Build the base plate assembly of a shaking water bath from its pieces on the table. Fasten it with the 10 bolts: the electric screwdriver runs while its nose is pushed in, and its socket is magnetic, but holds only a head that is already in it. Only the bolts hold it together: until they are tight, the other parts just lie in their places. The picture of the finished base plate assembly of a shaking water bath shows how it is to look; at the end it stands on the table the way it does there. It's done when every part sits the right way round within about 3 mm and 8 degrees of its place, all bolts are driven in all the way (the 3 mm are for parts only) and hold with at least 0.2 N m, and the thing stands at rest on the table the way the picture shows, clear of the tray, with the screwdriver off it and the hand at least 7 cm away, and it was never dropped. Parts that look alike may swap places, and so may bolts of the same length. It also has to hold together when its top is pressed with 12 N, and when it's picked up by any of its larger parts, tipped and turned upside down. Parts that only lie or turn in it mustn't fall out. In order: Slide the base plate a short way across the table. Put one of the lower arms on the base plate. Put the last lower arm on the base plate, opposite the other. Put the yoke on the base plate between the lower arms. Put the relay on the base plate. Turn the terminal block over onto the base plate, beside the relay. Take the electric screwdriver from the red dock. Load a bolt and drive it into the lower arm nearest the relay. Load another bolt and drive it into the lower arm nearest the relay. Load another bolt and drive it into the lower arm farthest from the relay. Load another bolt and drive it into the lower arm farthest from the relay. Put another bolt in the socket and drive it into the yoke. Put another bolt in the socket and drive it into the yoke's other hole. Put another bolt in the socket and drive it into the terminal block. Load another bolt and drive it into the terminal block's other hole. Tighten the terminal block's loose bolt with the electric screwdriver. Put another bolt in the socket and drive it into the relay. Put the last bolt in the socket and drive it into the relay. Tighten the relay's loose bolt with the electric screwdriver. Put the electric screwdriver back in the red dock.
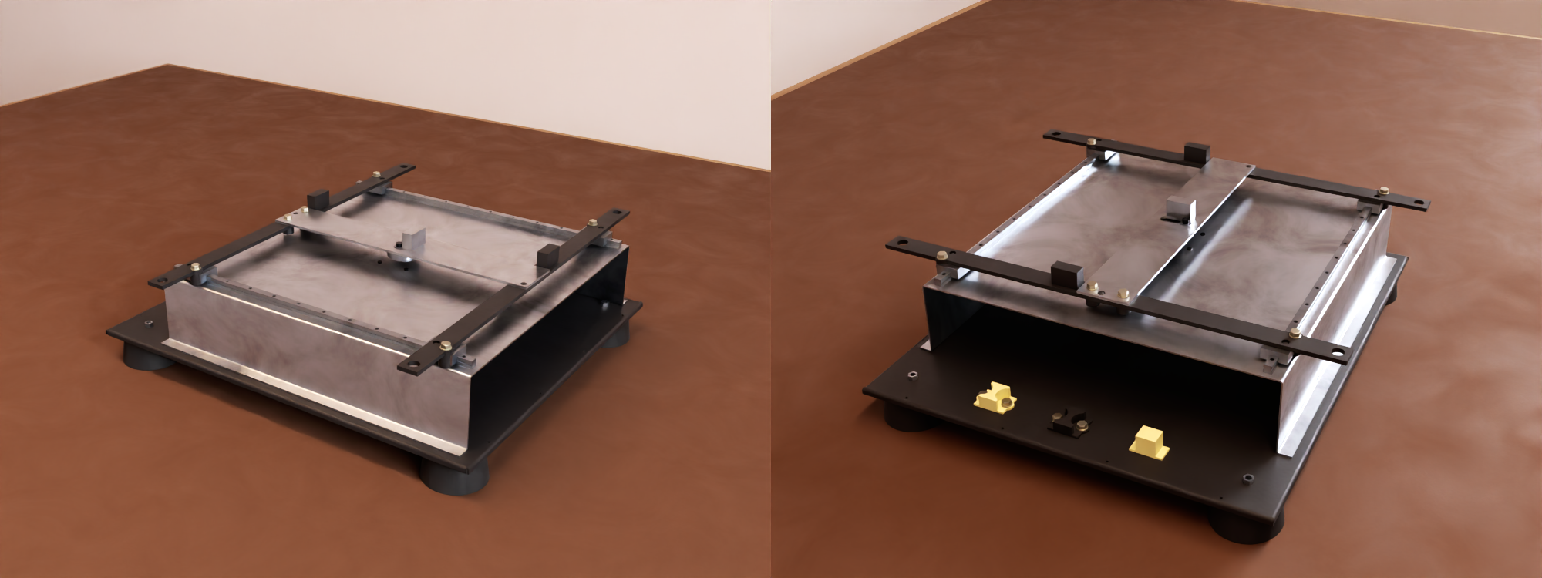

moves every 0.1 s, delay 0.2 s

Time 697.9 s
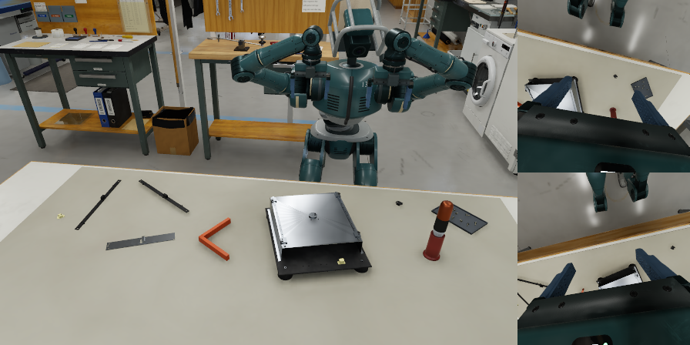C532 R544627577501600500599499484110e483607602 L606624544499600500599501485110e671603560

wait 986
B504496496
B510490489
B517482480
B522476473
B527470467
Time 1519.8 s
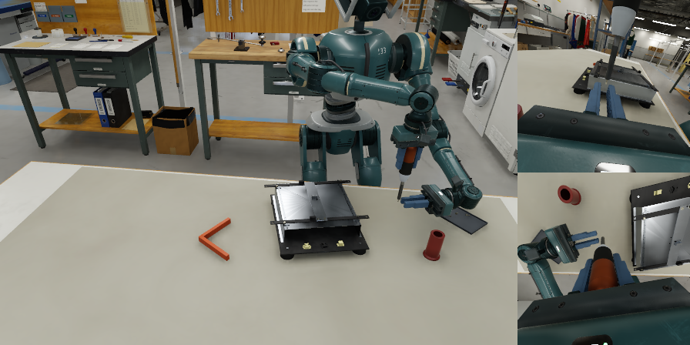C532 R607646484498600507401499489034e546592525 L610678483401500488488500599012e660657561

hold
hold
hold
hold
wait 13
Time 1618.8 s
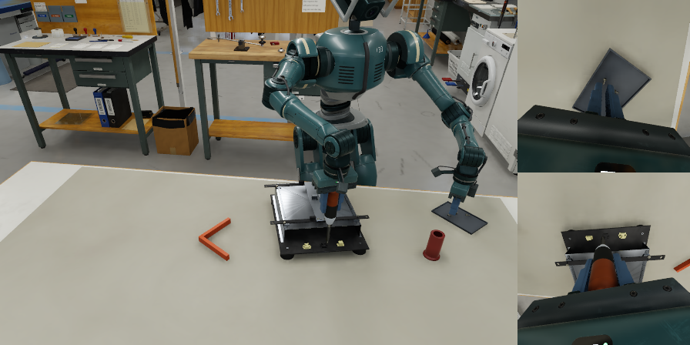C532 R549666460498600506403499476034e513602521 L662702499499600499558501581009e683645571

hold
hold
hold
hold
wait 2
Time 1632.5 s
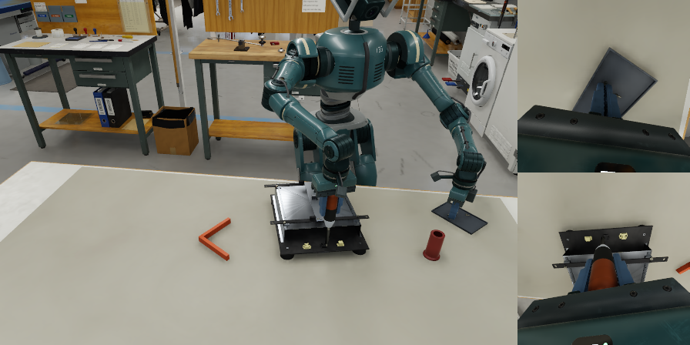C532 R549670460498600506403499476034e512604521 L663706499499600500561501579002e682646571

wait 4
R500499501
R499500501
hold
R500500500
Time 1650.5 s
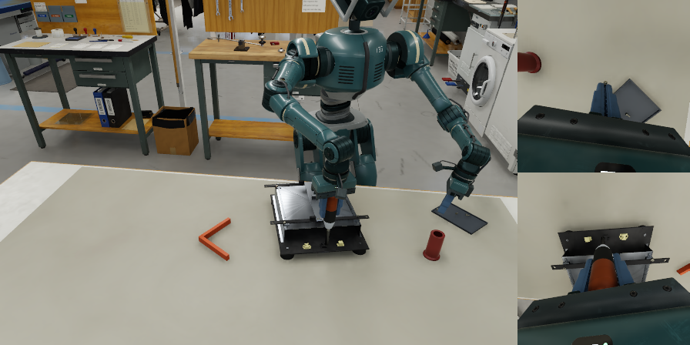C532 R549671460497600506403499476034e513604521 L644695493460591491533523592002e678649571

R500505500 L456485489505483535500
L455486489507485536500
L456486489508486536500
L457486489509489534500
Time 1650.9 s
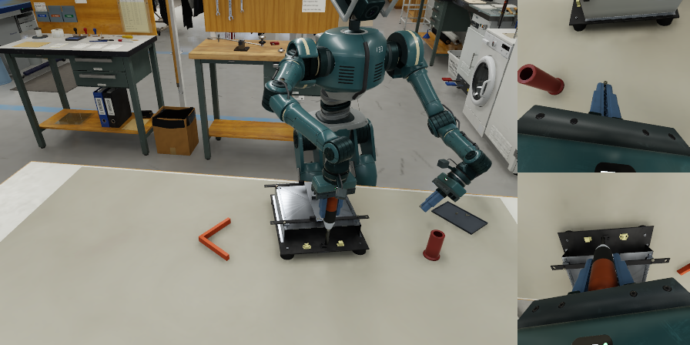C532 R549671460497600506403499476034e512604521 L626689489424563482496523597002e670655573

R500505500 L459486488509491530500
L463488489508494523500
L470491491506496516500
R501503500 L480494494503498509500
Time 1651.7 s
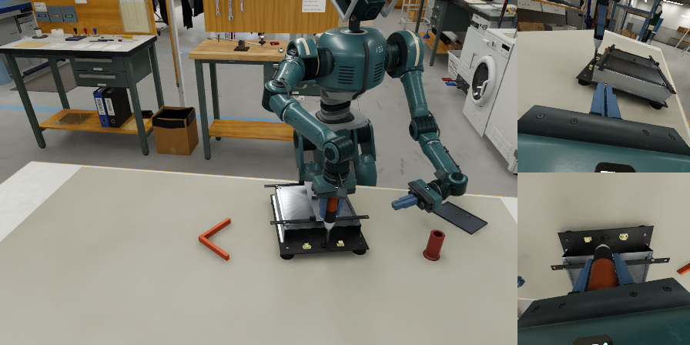C532 R549671460497600506403498476034e512604521 L603682483405521475475499597002e654656569

hold
hold
hold
hold
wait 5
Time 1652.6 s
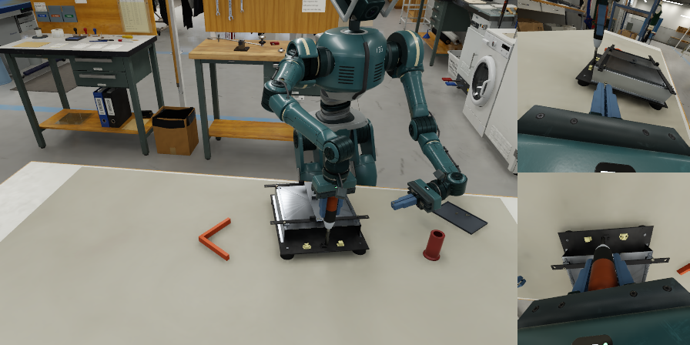C532 R549671460497600506403499476034e512604521 L603681483405521476475499597002e654656569

hold
R500499500
R500496500
R500492500
R500486499
R500478500
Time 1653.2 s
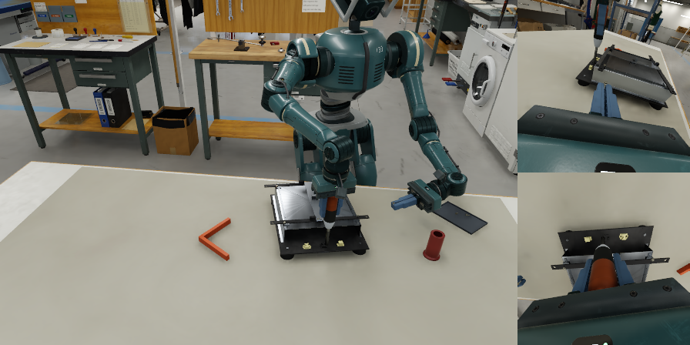C532 R549670460497600506403499476034e512604521 L603682483405521476475499597002e654656569

R501473501
R506464503
R513459506
R523460510e506479499
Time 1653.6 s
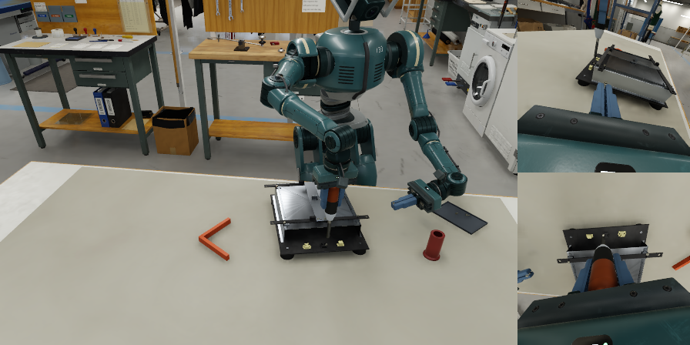C532 R550659461498600505403499476034e511599522 L603682483405521476475499597002e654656569

R531467515 Le503499499
R538475520
R542482522 L501501500
R546487522
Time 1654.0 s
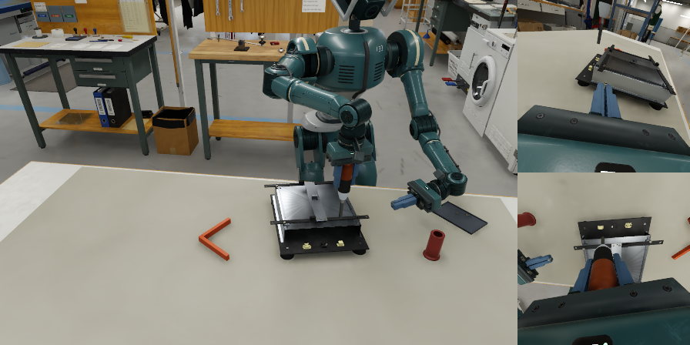C532 R562646467497600505403499476034e514592521 L603682483405521476475499597002e654656569

R547493521e524492496
R548496521
R548497521
R547499521
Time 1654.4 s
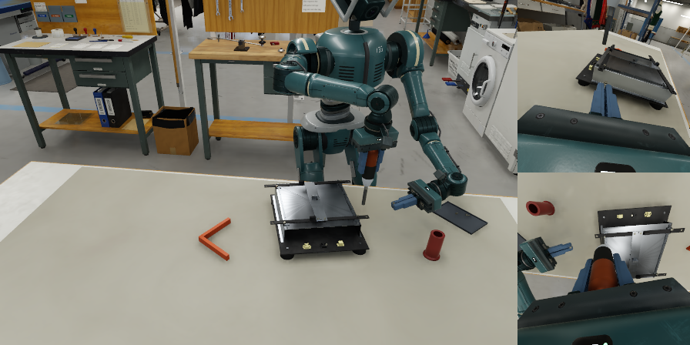C532 R581642475497600505403499476034e523589520 L603682483405521476475499597002e654656569

R543502519
R535505515
R525507510
R515507505
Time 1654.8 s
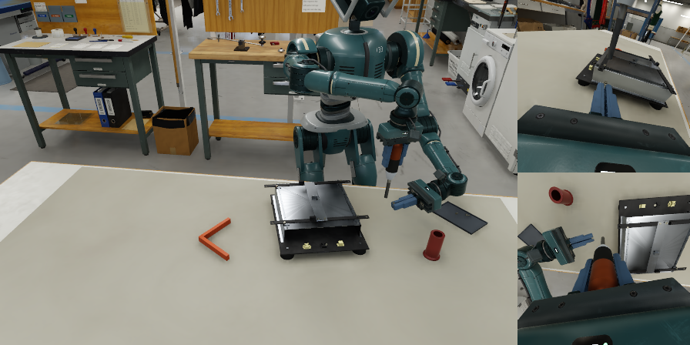C532 R597643482497600506403499476034e532589519 L603682483405521476475499597002e654656569

R507506503
R502503501
hold
hold
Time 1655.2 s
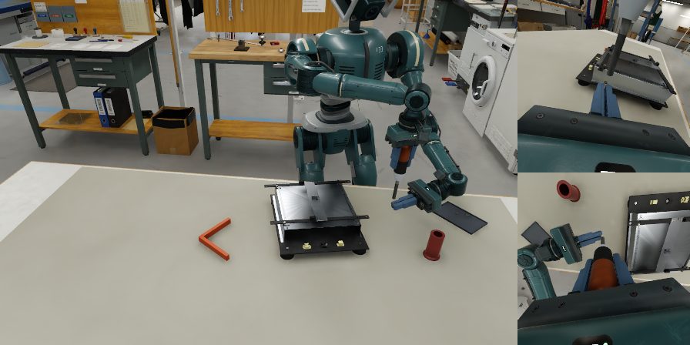C532 R603646484497600505403499476034e538591519 L603682483405521476475499597002e654656569

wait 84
L500499500500500501500
L499497501499500503500
L498494501499500504500
L498494502499500504500
L498493501499500503500
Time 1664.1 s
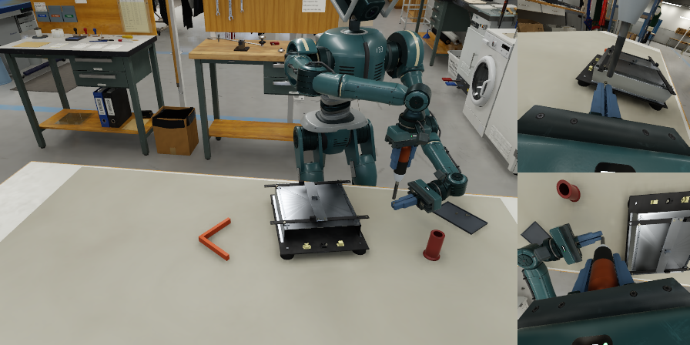C532 R603646484497600505403499476034e538591519 L603681483405518476475499597002e654657570

L499495499
L499496499500500501500
L501497500
L501497502
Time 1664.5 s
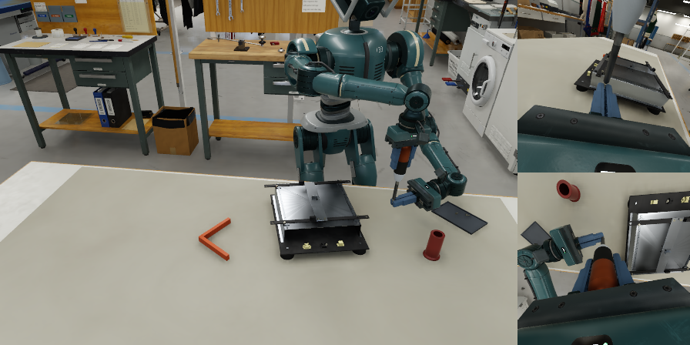C532 R603646484497600505403499476034e538591519 L602678483404515476475499597002e654657570

L500497502
L498498501
L499497499
L499496498
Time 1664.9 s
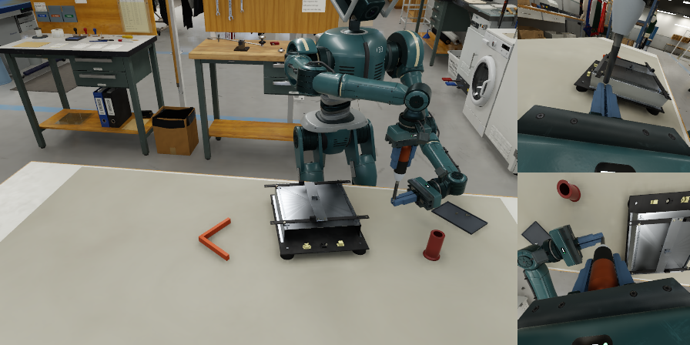C532 R603646484497600506403499476034e538591519 L602678483404515475475499597002e654658571

hold
R501501501500507500500 L500496500
R502501501500521500500 L500497500499500501500
R502502500500533499500 L500497500499500502500
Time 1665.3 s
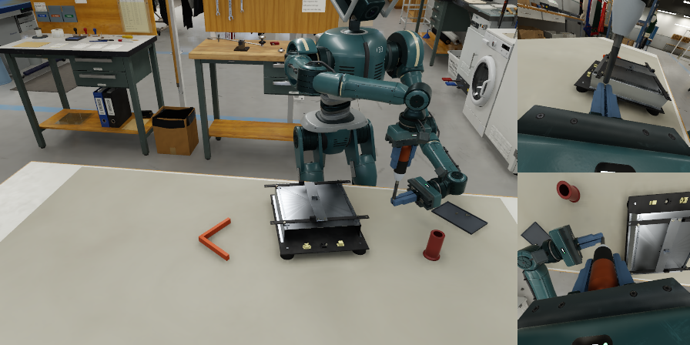C532 R603645484497600505403498477034e538590519 L602678483404515476475499597002e654657570

R501502500500539499500 L499497500499500503500
R501501500500540499500 L498498501499500503500
R502501500500539500500 L499498501499500503500
R502502500500539499500 L499498501499500504500
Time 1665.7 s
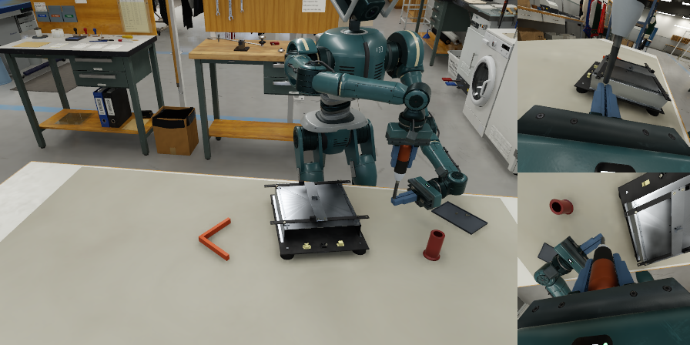C532 R603645484500600506403498523034e537590519 L602677483404513475475499597002e653657570

R502502499500538499500
R501502500500523499500 L499498500499500503500
R500503500500494499500
R499503501500470499500
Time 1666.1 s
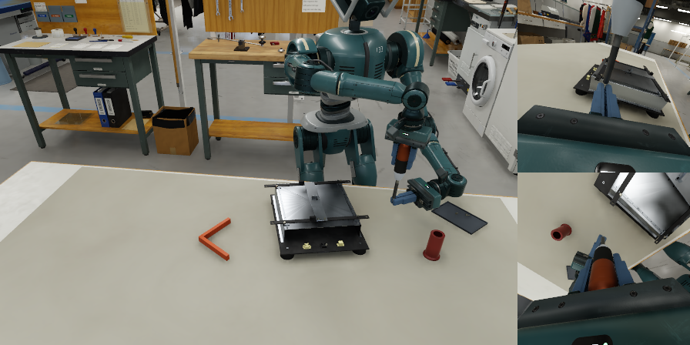C532 R604645484503600505427498569034e536589519 L602677483404509475475499597001e653657570

R499503501500460499500
R499502501500458500500
R499502501500457500500
R499502501500456499500
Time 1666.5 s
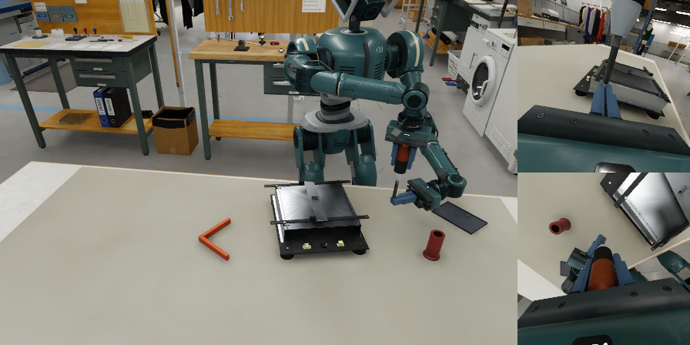C532 R603645484500600506406498535034e537590519 L602677483404508475475500597001e653657570

R498503500500455499500
R499502500500466499500
R500501501500489499500
R501501501500505500500
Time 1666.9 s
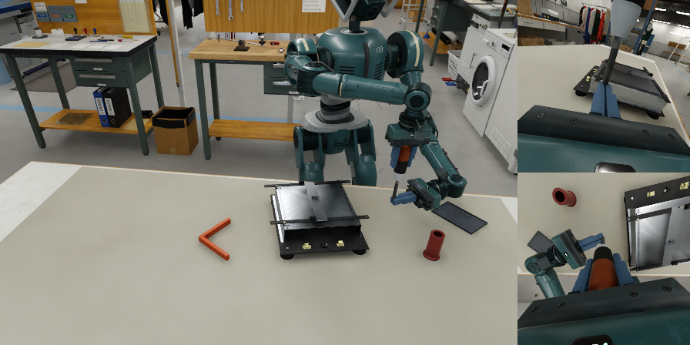C532 R603645484497600506403498475034e538591519 L602677483403508475475500597002e653657570

R501501501500506499500
hold
R500501500500501499500
hold
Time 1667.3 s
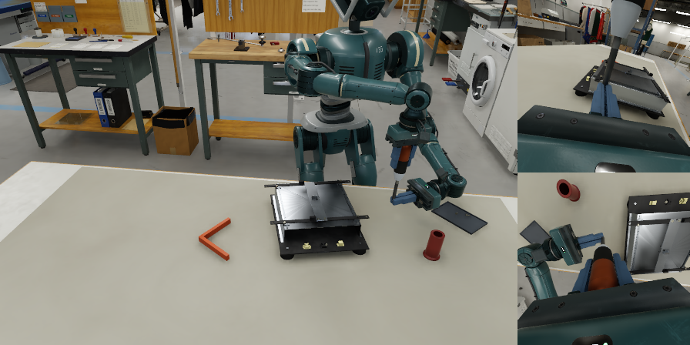C532 R603645484497600505403498476034e538591519 L602677483403508475475500597002e653657570

hold
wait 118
L500500500
L500502500500500500514
L500502500500500500508
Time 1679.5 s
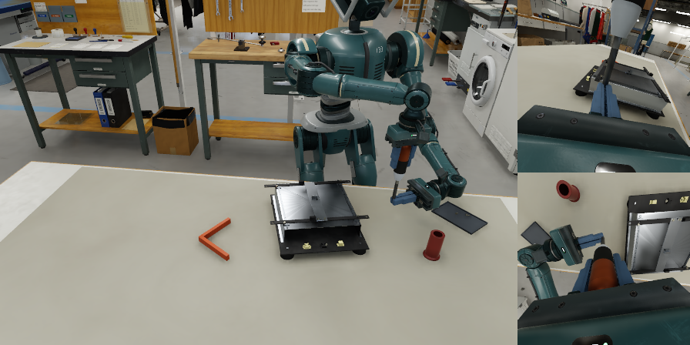C532 R603646484497600505403498477034e538591519 L602677483403508475475500597002e653657570

hold
hold
L500501501
R500498500 L501501501
R500497500 L502502501
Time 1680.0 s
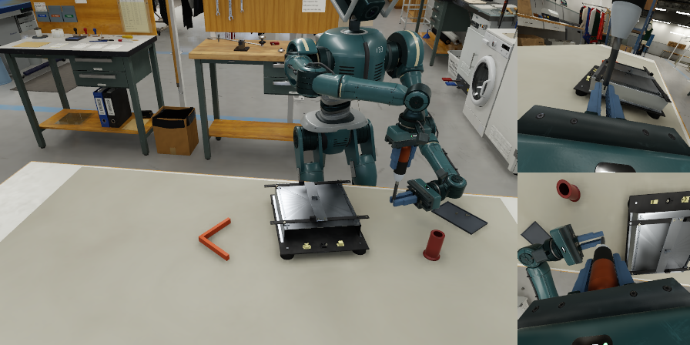C532 R603646484498600505403499476034e538592519 L602677483403508475475500597010e653657570

R498494499 L508503502501500499500
R494491498 L515503503502500498500
R485491494 L526504506504500493500
R474493490e482494501 L536506509507499487500
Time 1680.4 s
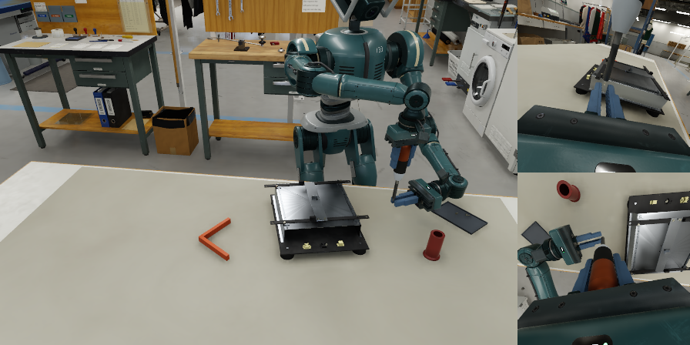C532 R602644484497600505403499476034e537591519 L605678484404509475475499597010e654657570

R462496484 L543509512511498480500e534504515
R453500481 L546512515514498474500
R448503479 L548513516516497469500
R447507479 L550516517517495466500
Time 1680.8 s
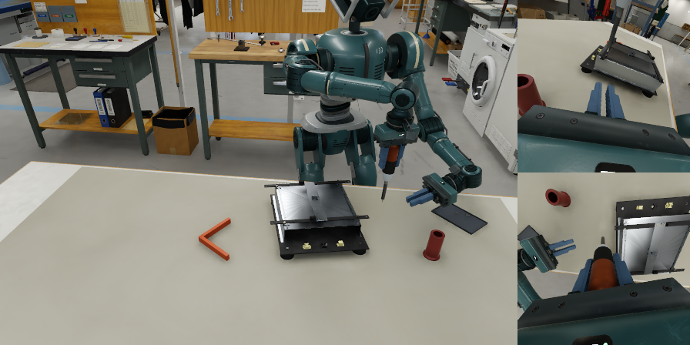C532 R590643479498600505403499476034e530589519 L619681487408532476472493596010e663660575

R448506477 L551515517516494465500
R447507477 L552516517516493464500
R448511478 L552517517515492465500
R451517480 L553517517514491465500
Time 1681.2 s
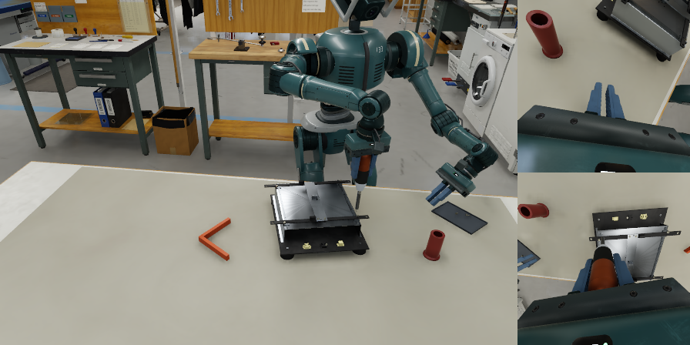C532 R566646469498600506403499476034e515591521 L642688495442580484458488590010e680654578

R458524484 L551518516512491468500
R467530488 L547518513509493472500
R478531491 L537518511507495479500
R487529493 L524516507504496486500
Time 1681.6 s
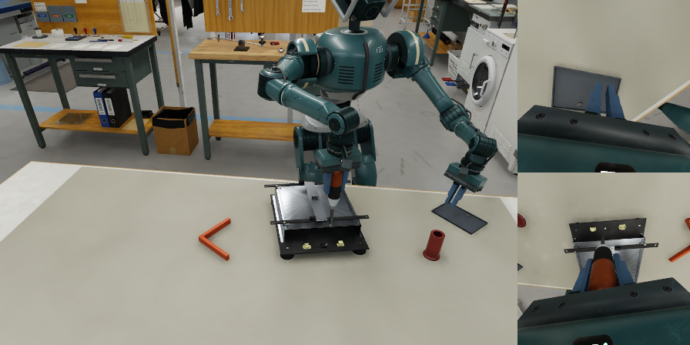C532 R548656462498600506403499476034e508597523 L663696502486599495444496583010e686649577

R494522496 L513513505502498492500
R499513499 L505510503501499496500
R501504500 L501506501
R501501501
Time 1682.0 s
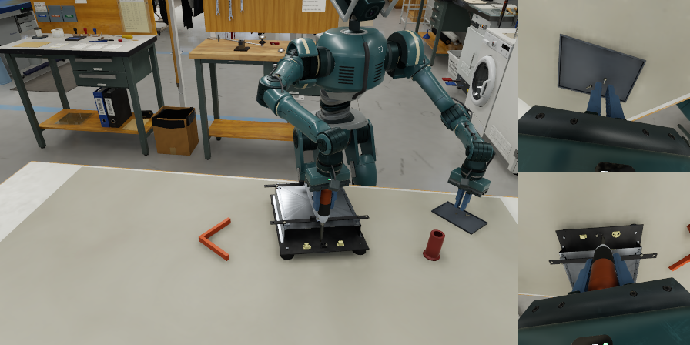C532 R544666460498600506403499476034e508601523 L670702504500600499440501580010e686649578

hold
hold
hold
hold
hold
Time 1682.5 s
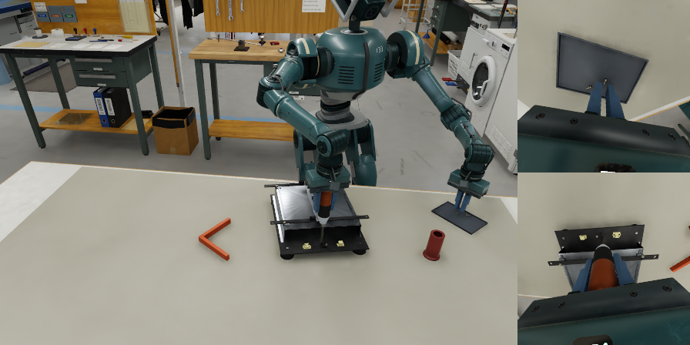C532 R544666461498600505403499476034e508601523 L670702504500600499440501580010e686649577

hold
hold
hold
hold
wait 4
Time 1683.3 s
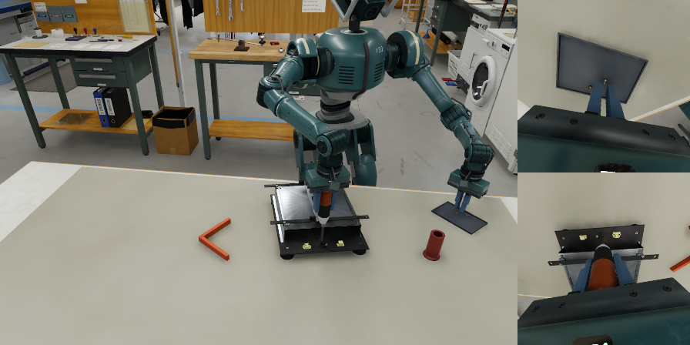C532 R544666461498600505403499476034e508601523 L670702504500600499440501580010e686649577

hold
hold
hold
hold
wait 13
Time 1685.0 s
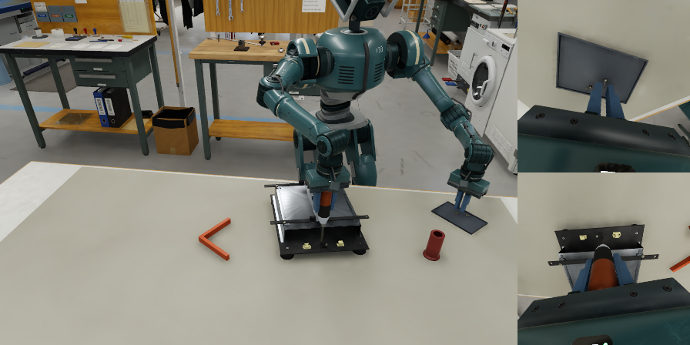C532 R544666461498600505403499476034e508601523 L670702504500600499440501580010e686649577

hold
hold
hold
hold
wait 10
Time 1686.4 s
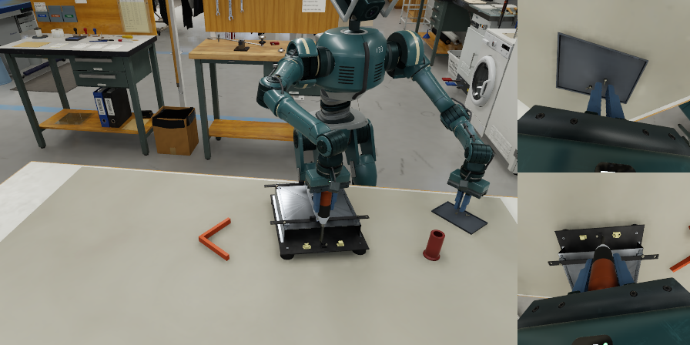C532 R544666461498600505403499476034e508601523 L670702504500600499440501580010e686649577

hold
hold
hold
hold
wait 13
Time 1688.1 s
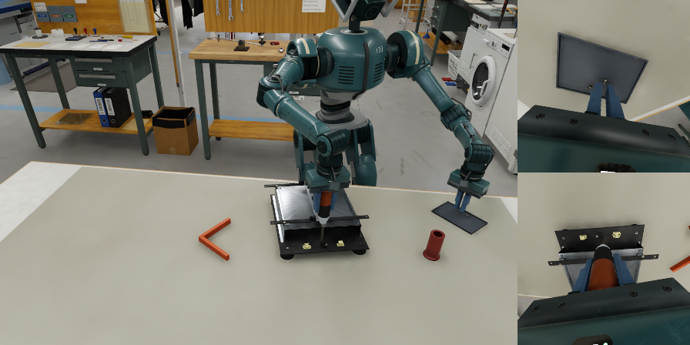C532 R544666461498600505403499476034e508601523 L670702504500600499440501580010e686649577

hold
hold
hold
hold
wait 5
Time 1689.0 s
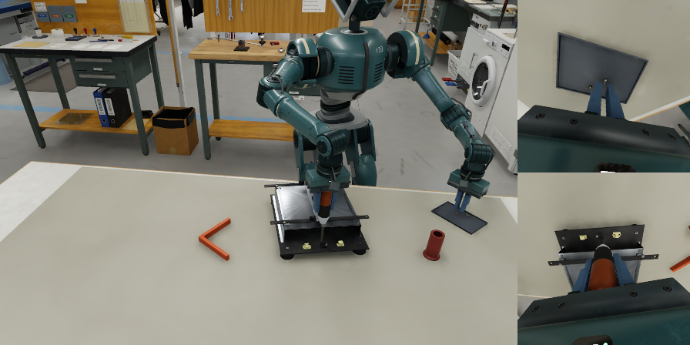C532 R544666461498600505403499476034e508601523 L670702504500600499440501580010e686649577

R500500500 L501502500
R500502500 L501504501500501500500
R500504500 L500506501
R500505500 L500507501500501500500
R500504500 L500507501
R500502500 L501506501
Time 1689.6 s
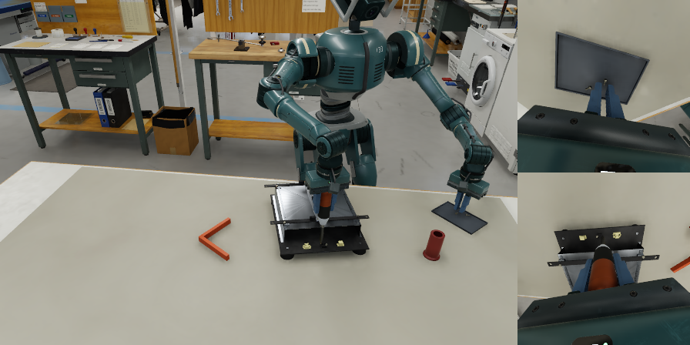C532 R544668460498600505403499476034e509602522 L670704504500600499441501581010e685650578

R501501499 L501504500
R501501499 L500503500
R501501500
hold
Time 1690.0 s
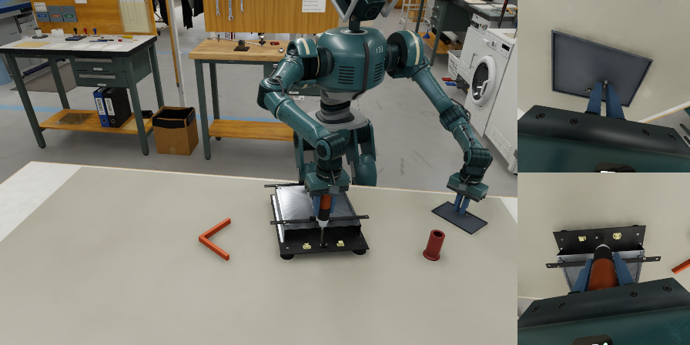C532 R544669460498600505403499476034e509603522 L671706504500600499441501581010e685650578

hold
hold
R500499500 L500500500500500500490
hold
hold
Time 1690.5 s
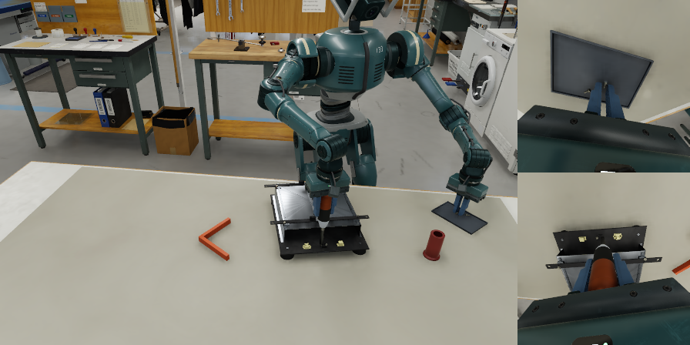C532 R545670460498600505403499476034e509603522 L670706504500600499441501581008e685650578

hold
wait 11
R500500500
hold
hold
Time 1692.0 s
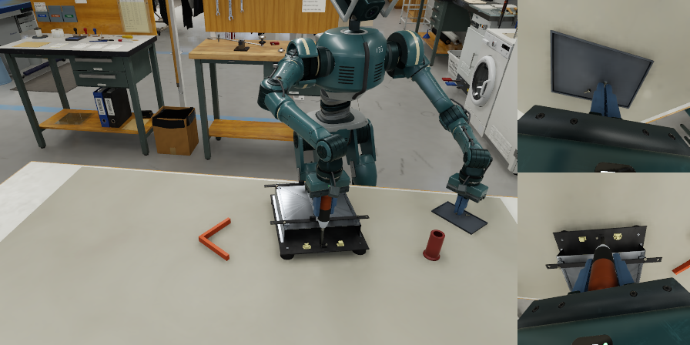C532 R545670460498600505403499476034e509603522 L670706504500600499441501581002e685650578

R500499501
hold
hold
R501500500
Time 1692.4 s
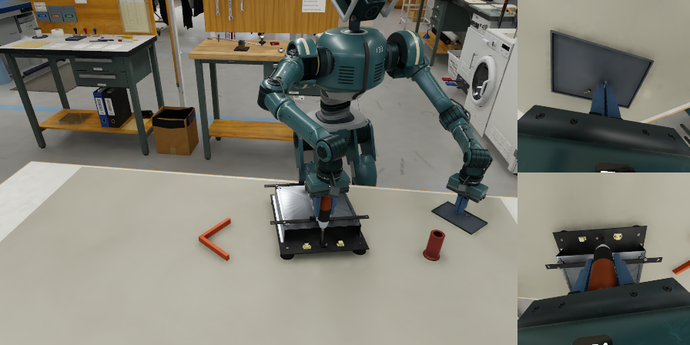C532 R545670461498600505403499476034e509603522 L670706504500600499441501581002e685650578

hold
R500501500
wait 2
R500500499
hold
